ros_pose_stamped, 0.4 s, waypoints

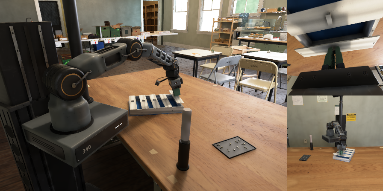R 227 634 82, 20 14 -97, -60 80 -1, 7. Base. Camera 621 -388 514, -49 79 -38, 85 52 -2
pose: {position: {x: 0.2274, y: 0.6342, z: 0.0824}, orientation: {x: -0.316, y: 0.941, z: 0.036, w: 0.117}}
gripper: {position: 0.0066}
base: {forward: 0.0000, left: 0.0000, turn_left: 0.000}

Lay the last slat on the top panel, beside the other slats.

pose: {position: {x: 0.2250, y: 0.6377, z: 0.0644}, orientation: {x: -0.320, y: 0.940, z: 0.041, w: 0.115}}
gripper: {position: 0.0000}
base: {forward: 0.0001, left: 0.0000, turn_left: 0.000}
